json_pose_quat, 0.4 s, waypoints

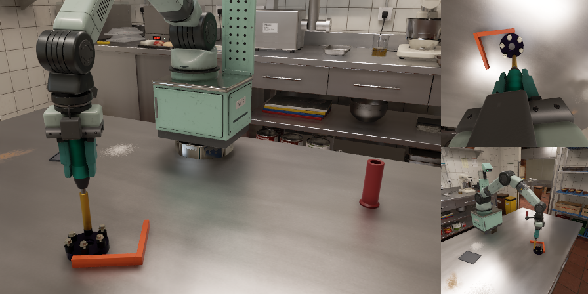R 576 32 168, -1 -4 -100, 56 -83 2, 33. Camera 1083 568 480, -84 -40 -36, -42 91 0
{"arm": {"position": [0.576, 0.032, 0.168], "rotation": [0.016, 0.957, 0.291, -0.010], "gripper": 0.033}}

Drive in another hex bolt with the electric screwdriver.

{"arm": {"position": [0.562, 0.075, 0.169], "rotation": [0.001, 0.956, 0.292, -0.005], "gripper": 0.000}}
